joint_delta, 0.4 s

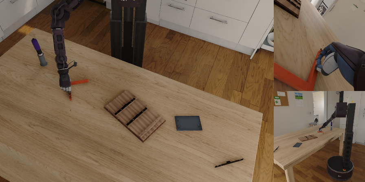R joints 28 53 -68 62 -36 5 103, 477 -346 18, 15 5 -99, 95 26 16, 0, tips 15 34 90, 16 44 91, 5 38 53, -9 36 47, -18 35 43. Torso joints 791. Base. Camera 1392 -1 1208, -62 4 -79, 0 100 6

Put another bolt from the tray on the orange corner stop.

R496493512486499510493500t500503499i501496497m500500500r500500500l500500500 B500500500
